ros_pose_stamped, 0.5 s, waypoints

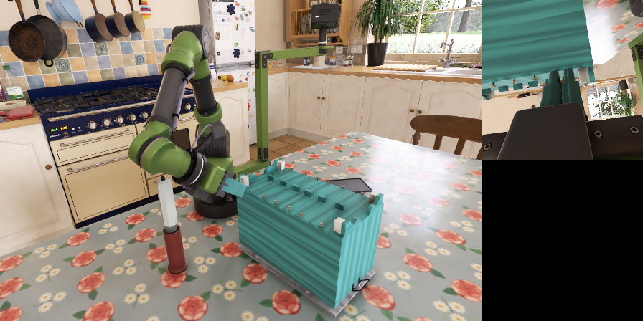R 262 -106 205, -7 78 -62, -100 -9 0, 6. Camera 718 -415 500, -75 53 -39, 59 80 -5
pose: {position: {x: 0.2624, y: -0.1062, z: 0.2045}, orientation: {x: -0.664, y: 0.607, z: 0.321, w: 0.296}}
gripper: {position: 0.0059}

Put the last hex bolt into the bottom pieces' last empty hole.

pose: {position: {x: 0.2620, y: -0.0973, z: 0.2014}, orientation: {x: -0.664, y: 0.607, z: 0.321, w: 0.297}}
gripper: {position: 0.0000}
